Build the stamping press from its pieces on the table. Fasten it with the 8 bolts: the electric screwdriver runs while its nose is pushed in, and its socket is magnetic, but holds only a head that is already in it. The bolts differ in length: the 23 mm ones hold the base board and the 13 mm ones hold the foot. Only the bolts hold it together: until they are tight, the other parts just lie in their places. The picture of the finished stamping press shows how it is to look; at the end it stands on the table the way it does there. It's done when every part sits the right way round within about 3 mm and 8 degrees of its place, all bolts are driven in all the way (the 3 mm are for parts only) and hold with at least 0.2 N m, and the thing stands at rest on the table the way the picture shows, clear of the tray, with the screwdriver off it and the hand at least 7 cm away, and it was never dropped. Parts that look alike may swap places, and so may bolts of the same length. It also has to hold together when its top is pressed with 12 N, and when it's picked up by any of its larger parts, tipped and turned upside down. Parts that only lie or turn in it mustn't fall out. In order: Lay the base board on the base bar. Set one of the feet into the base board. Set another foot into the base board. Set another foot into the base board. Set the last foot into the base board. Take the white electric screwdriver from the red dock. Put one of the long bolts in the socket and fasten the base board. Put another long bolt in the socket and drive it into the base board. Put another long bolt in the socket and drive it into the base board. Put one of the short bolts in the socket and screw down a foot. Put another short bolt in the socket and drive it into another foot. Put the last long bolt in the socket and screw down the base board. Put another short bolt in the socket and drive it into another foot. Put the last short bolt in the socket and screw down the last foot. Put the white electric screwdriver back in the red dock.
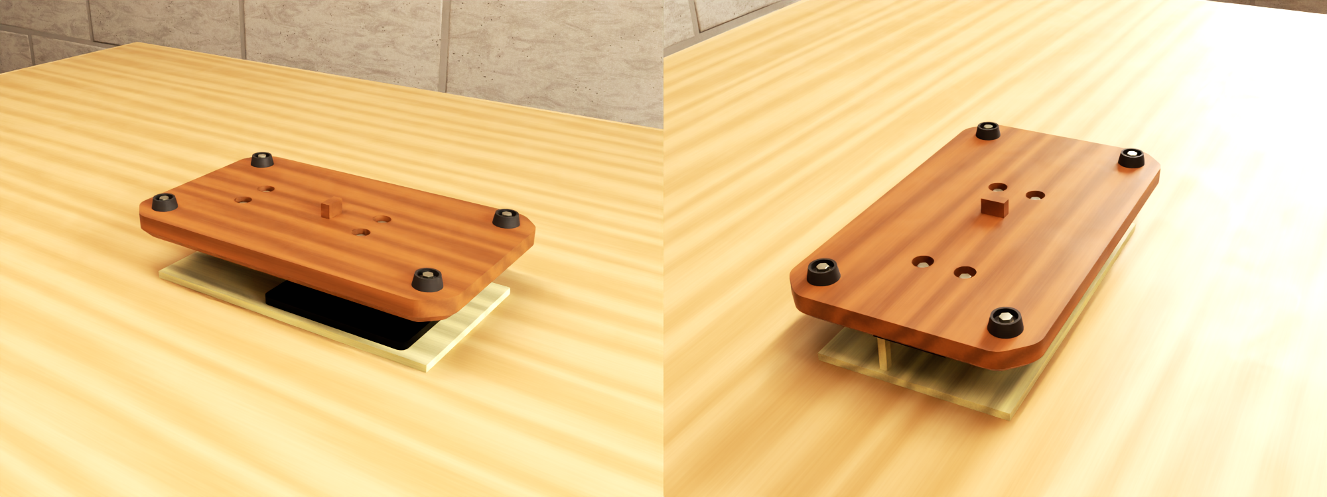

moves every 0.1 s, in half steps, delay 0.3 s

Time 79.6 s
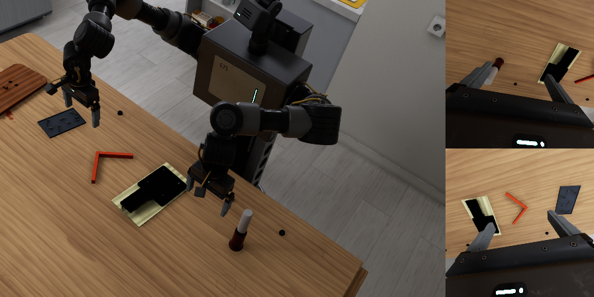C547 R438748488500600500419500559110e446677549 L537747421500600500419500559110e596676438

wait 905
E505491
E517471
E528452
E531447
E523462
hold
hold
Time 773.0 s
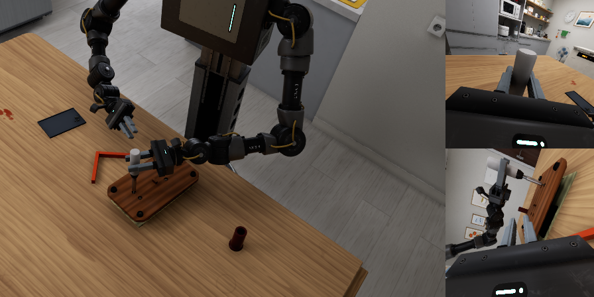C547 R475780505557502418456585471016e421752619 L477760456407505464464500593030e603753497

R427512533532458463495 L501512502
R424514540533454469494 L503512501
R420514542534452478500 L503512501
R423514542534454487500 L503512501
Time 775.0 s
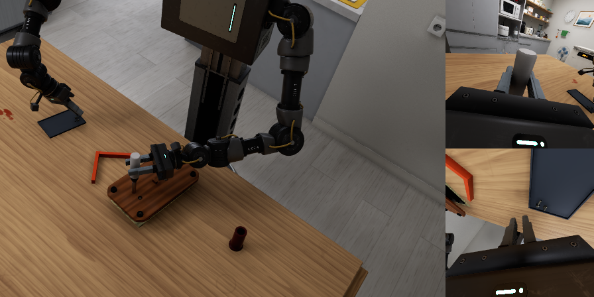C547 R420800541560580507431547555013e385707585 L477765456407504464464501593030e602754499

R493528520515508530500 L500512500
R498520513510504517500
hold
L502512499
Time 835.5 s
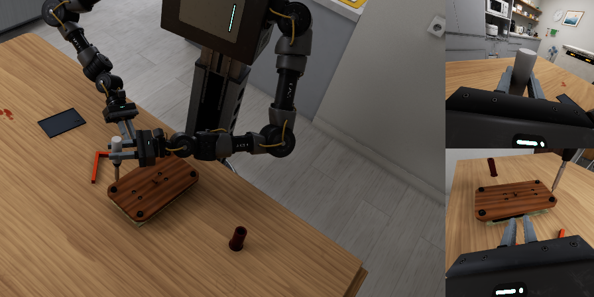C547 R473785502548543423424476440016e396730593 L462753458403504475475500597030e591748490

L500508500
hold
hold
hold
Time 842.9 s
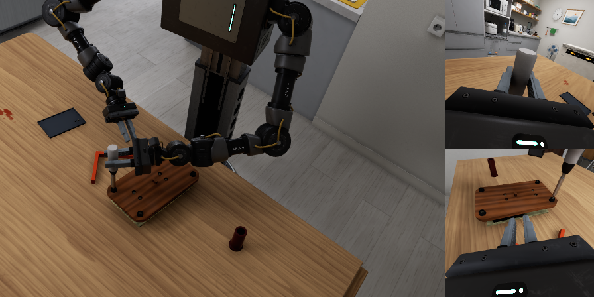C547 R473785502548542423424476440016e396730593 L460759456403505476476500597030e588749491

L501502502
hold
hold
hold
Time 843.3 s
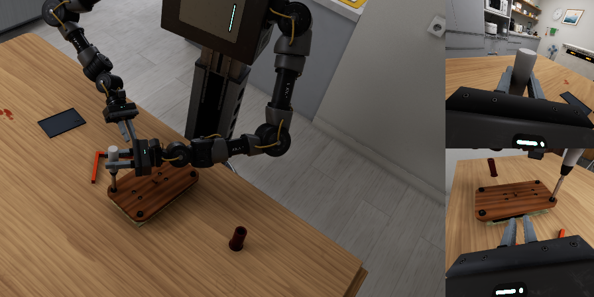C547 R474785502548542423424476440016e396730593 L461760456403504476476500597030e588749491

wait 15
L500500500
L500504500
L500506500
L500506500
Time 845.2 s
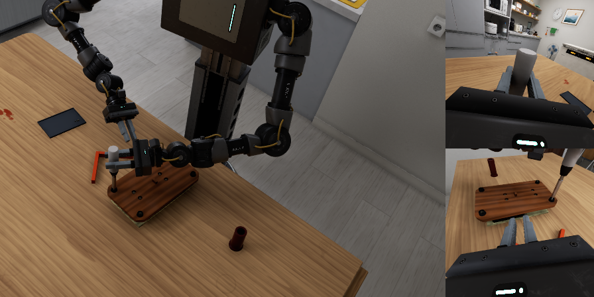C547 R473785502548542423424476440016e396730593 L461760456403505476476500597030e589749491

L500504500
L501502502
L501502502
hold
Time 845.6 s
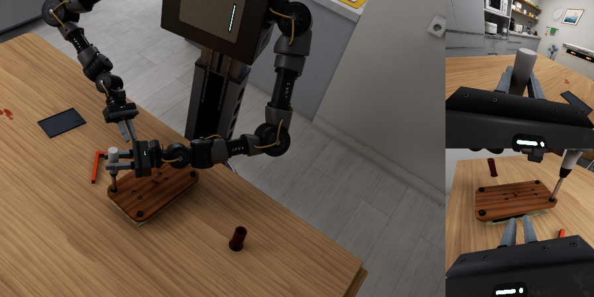C547 R473785502548542423424476440016e396730593 L461761456403505476476500597030e588749491

hold
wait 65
R497502502499498503500 L500502500
R487506510501496509500 L502506499
R472512519504492519503 L502508499
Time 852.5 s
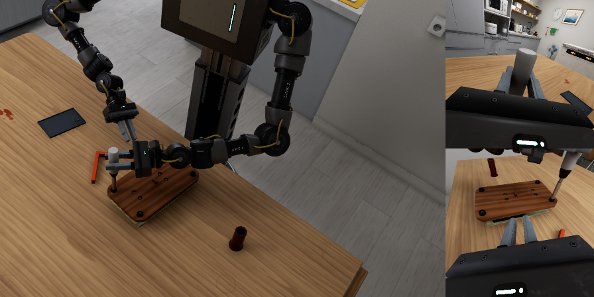C547 R474785502548542423424476440016e396730593 L461761456403504476476500597030e588750492

R454518532507484533500 L502512499
R434526541510478545500e462440506 L500514500
R418532550513470555495
R410536557515464558494
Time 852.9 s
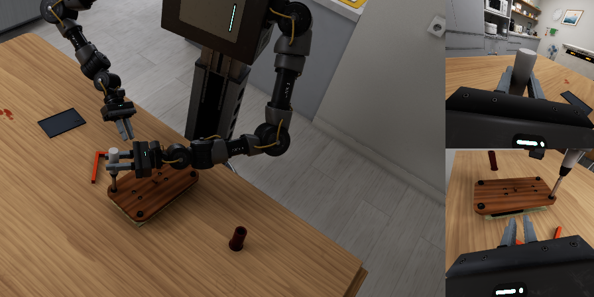C547 R470786505547547425428471437017e395728594 L461762456403504476476500597030e588750492

R407536559519460561500
R407534559522458559500 L502510499
R407534559525456555500
R407534559527454551500e484452472 L502512499
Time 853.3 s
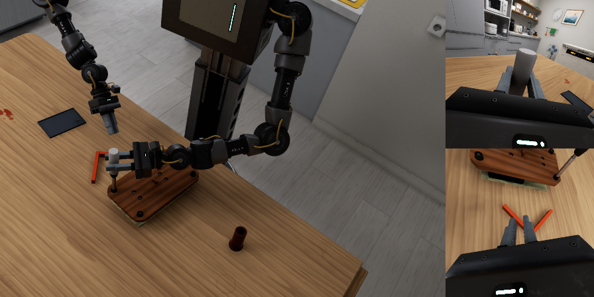C547 R454792515539569440458455421013e387716596 L461762457403504476476500597030e588750492

R407532559531454549500
R408530556533454545500
R409532555537454541500
R419532552537456536500
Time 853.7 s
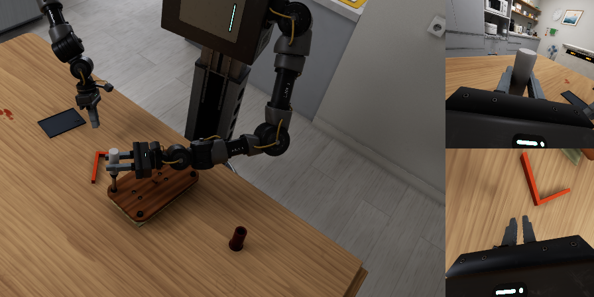C547 R436799527525589462500461408013e383705594 L461762457403503476476500597030e588750492

R434528541532464528500 L500512500
R450528534525472520500
R466526522518482511500 L500512500
R483524514510490506500
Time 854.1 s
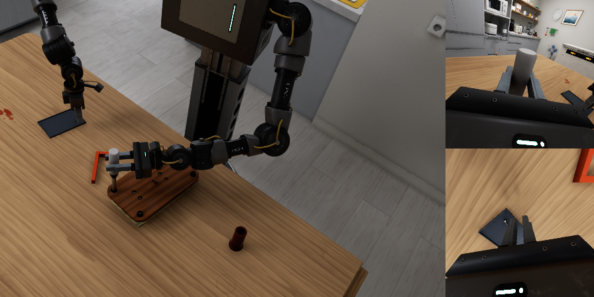C547 R419805537507599489536487407013e382700586 L461763457403503476476500597030e588750492

L499512498
hold
L500512500
L500512500
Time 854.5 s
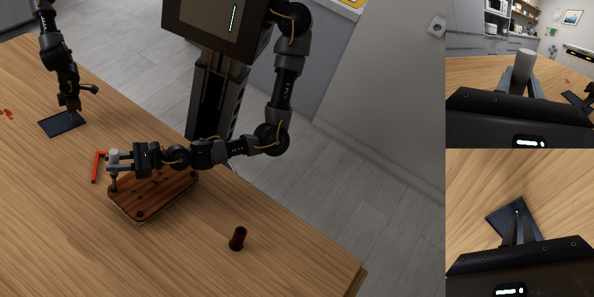C547 R413809542501600500546500411013e384701581 L461763457403504476476500597030e588750492

hold
L500514500
hold
hold
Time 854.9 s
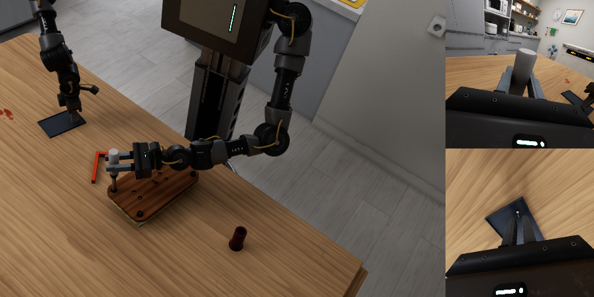C547 R413809542500600500546500411013e384702581 L461763457403504476476500597030e588751492

hold
hold
hold
hold
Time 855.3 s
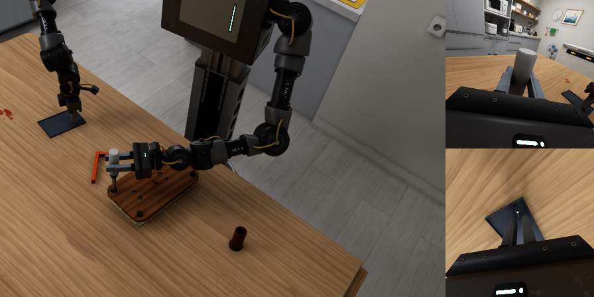C547 R413809542500600500546500411013e384702581 L461763457403504476476500597030e588751492

L502512499
hold
hold
hold
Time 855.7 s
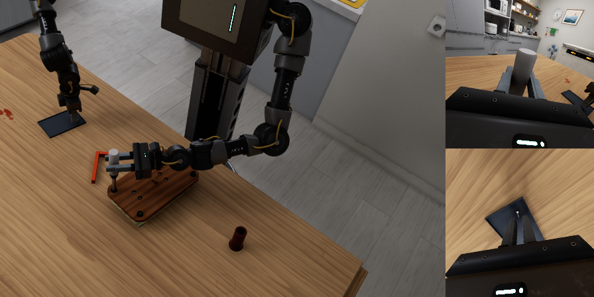C547 R413809542500600500546500411013e384702581 L461763457403504476476500597030e588751492

L500512500
hold
hold
hold
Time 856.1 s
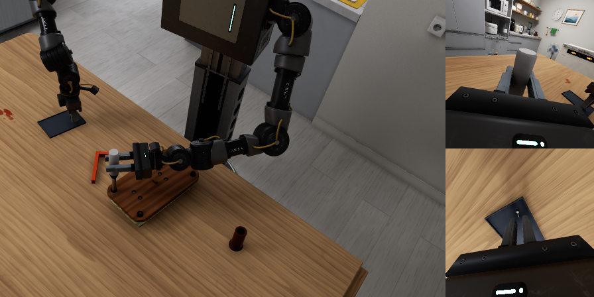C547 R413809542500600500546500411013e384702581 L461763456403504476476500597030e588751493

hold
hold
hold
hold
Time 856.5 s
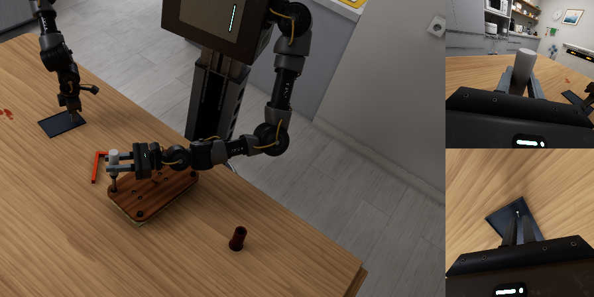C547 R413809542500600500546500411013e384702581 L461763456403504476476500597030e588751492

hold
hold
hold
hold
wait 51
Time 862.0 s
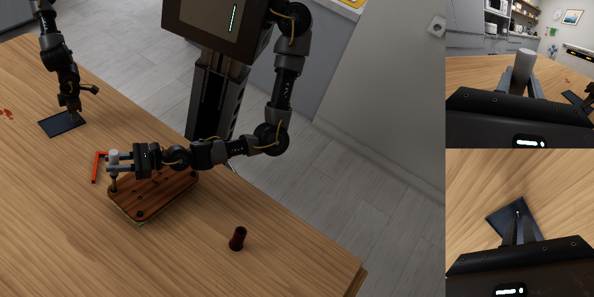C547 R413809542500600500546500411013e384702581 L461763456403504476476500597030e588751492

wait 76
R499502498
R500506500
R500510500
R500514500
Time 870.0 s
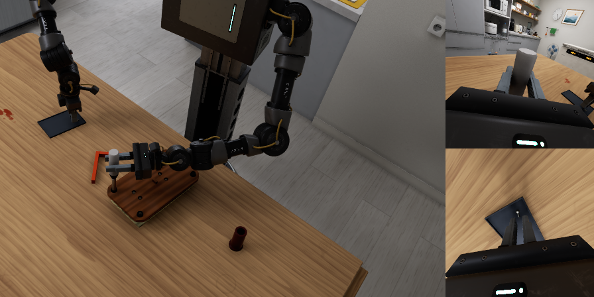C547 R413809542500600500546500411013e384702581 L461763456403504476476500597030e588751492

R500516500
R500516500
R500512500500500500487
hold
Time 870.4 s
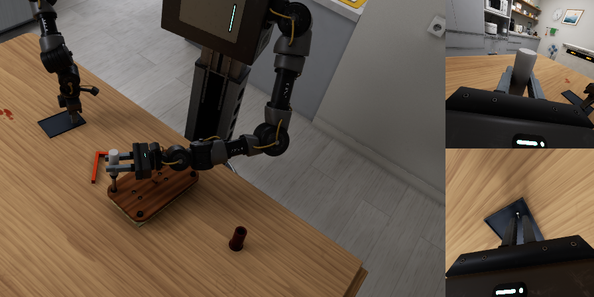C547 R413811542500600500546500411013e384703580 L461763456403504476476500597030e588751492

hold
R499502498
hold
hold
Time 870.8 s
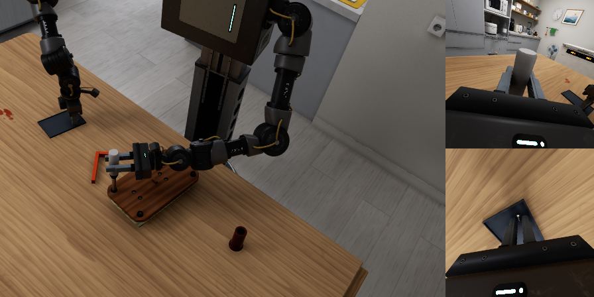C547 R413813542500600500546500411005e385704580 L461763456403504476476500597030e588751492

R499498498 L500508500
R500488500 L500496500
R503478498e495482499 L500480500
R516468488498504492500 L501456502
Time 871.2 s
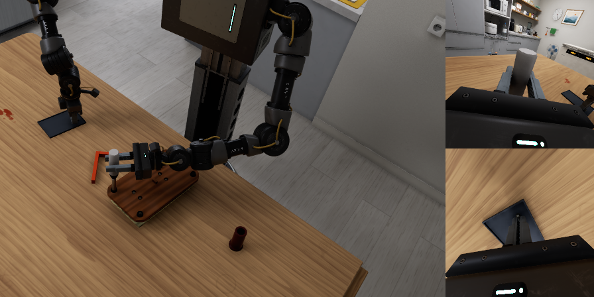C547 R413813542500600500546500411003e385704580 L461763456403504476476500597030e588751492

R532464475497508483500 L507430508
R553466456494514469500 L520420523
R570474441491520457500 L534430543e545492495
R582476430490528450500 L548442560500498500500
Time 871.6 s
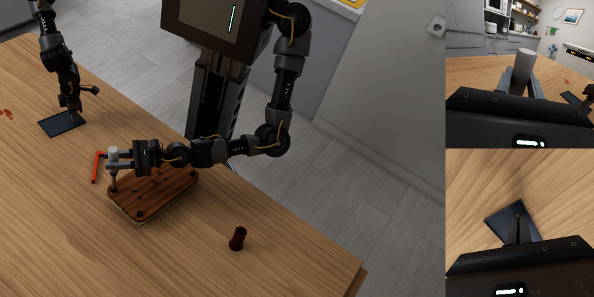C547 R415809540504600499545498411003e384702580 L461758456403505476476500597030e589750491

R588478428492534449500 L557454571
R591478426493540448500 L563464577501498502500
R593476425495544447500 L562468575499496503500
R590474425496546449500e514538501 L553474568
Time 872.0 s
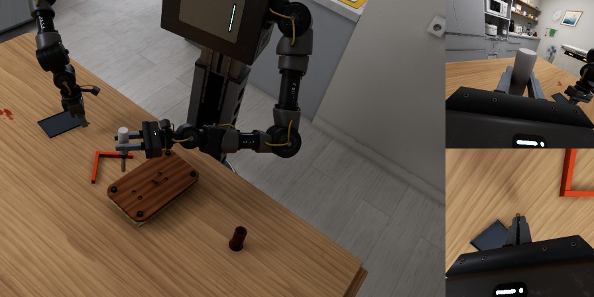C547 R429803529531595491528482406003e384702580 L468745465403506475475500597030e597748490

R589472426496548449500 L544480556498496501500
R587470427496552449500 L532486539500496500500
R586466425496554449500 L523490528501496502500e516508520
R587462427494556450500 L515492519
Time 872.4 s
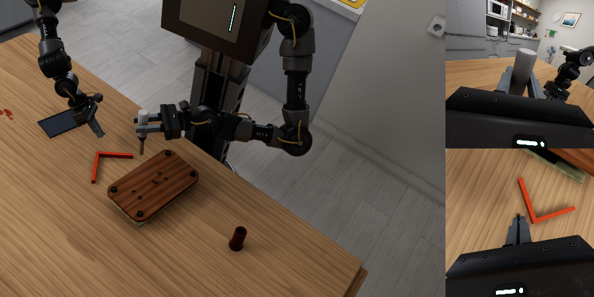C547 R447798514556579476491476403003e387708579 L480740480404505473473500596030e608752497

R584460426493556451500 L510494513500498500500
R589458426487554450500 L504496507
R585456428484552452500e558586513 L502498503
R573458439483546459500
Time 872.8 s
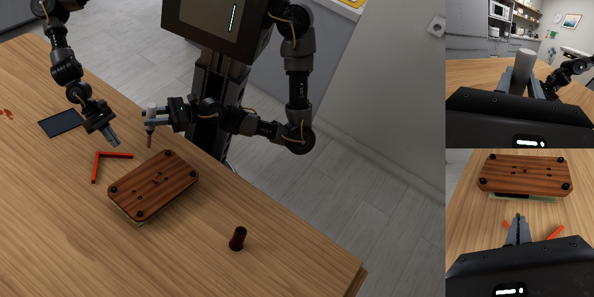C547 R464792499566557451451484414003e391719582 L484738485404505471471500596030e612753501

R557460451483538466500
R541468467486528476500
R527474480488518484500
R517482493
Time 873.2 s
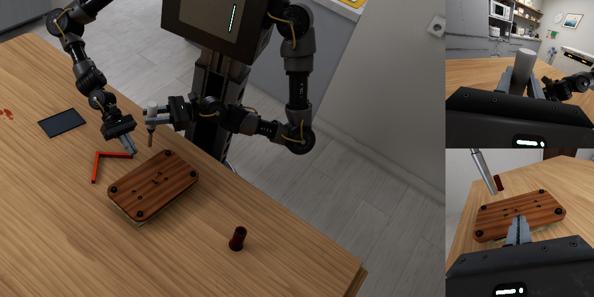C547 R479783486560532426423496436003e402735584 L485738485405505470470500595030e613754502

R512488500498504497500
hold
hold
hold
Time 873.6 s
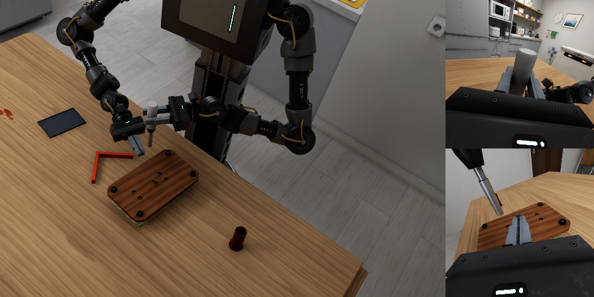C547 R485778482554521419417500445003e409743585 L485738485405505470470500595030e613754502

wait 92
R503498501
R511498507500502500500
R520498514500504500500
R524498518500504500500
